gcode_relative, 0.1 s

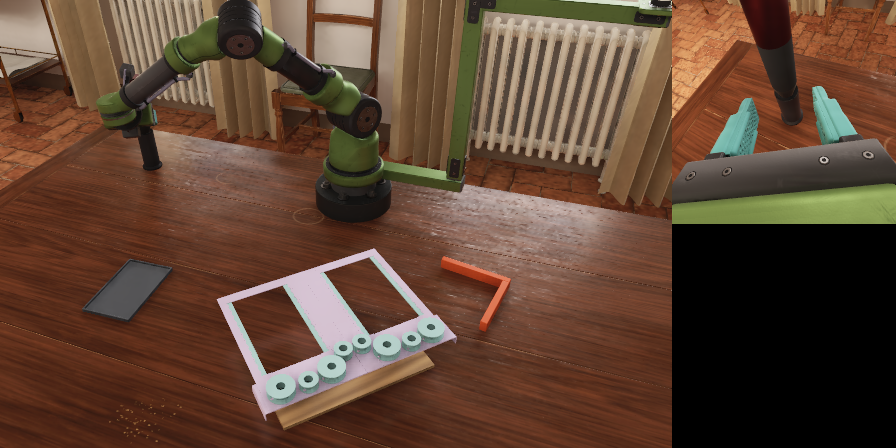R 70 -497 915, -73 -45 -51, -53 85 1, 62. Camera 1028 359 1478, -76 -30 -58, -35 93 -1

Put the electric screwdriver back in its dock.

G91 G1 X2.4 Y1.7 Z1.5
